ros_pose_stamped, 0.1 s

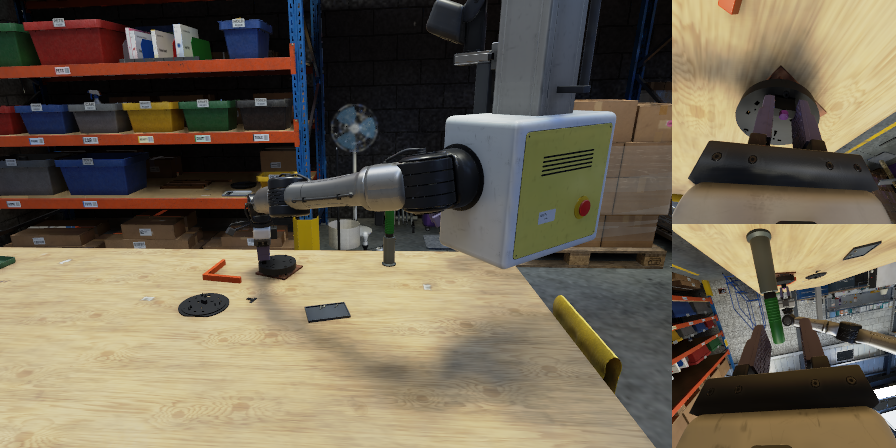R 434 -170 166, 38 82 -43, -91 42 0, 38. L 697 333 64, 1 1 -100, 93 -37 0, 25. Base. Camera -555 770 583, 83 -47 -31, -50 -86 -3
right_pose: {position: {x: 0.4340, y: -0.1698, z: 0.1663}, orientation: {x: -0.455, y: 0.711, z: 0.286, w: 0.453}}
right_gripper: {position: 0.0377}
left_pose: {position: {x: 0.6968, y: 0.3330, z: 0.0640}, orientation: {x: -0.828, y: -0.561, z: -0.005, w: 0.001}}
left_gripper: {position: 0.0247}
base: {forward: 0.0000, left: 0.0000, turn_left: 0.000}

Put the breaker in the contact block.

right_pose: {position: {x: 0.4331, y: -0.1698, z: 0.1660}, orientation: {x: -0.455, y: 0.711, z: 0.287, w: 0.453}}
left_pose: {position: {x: 0.6942, y: 0.3347, z: 0.0600}, orientation: {x: -0.835, y: -0.550, z: -0.005, w: 0.001}}
left_gripper: {position: 0.0004}
